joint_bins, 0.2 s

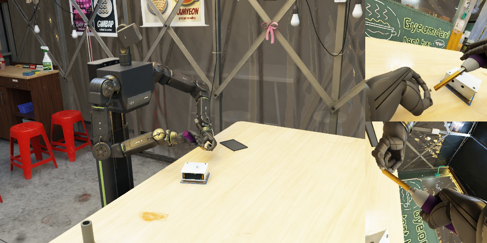R joints 1 15 -32 114 -33 -24 7, 523 -47 140, 87 -7 -48, 40 66 63, 0, tips 11 40 100, 17 40 104, 3 37 101, -10 38 102, -23 42 91. L joints 50 52 -89 105 -1 -13 129, 485 68 60, 0 -80 -60, -100 1 0, 0, tips 15 -34 90, 16 -45 91, 6 -37 55, -8 -36 48, -18 -34 44. Torso joints 718. Base. Camera 1445 -1531 837, -54 78 -31, 83 55 -5

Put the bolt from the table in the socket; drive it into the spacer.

128 128 128 128 128 128 128 1 128 128 128 128 128 128 128 128 128 128 128 128 128 128 128 128 127 128 129 126 126 130 0 128 128 128 128 128 128 128 128 128 128 128 128 128 128 128 128 128 128 128
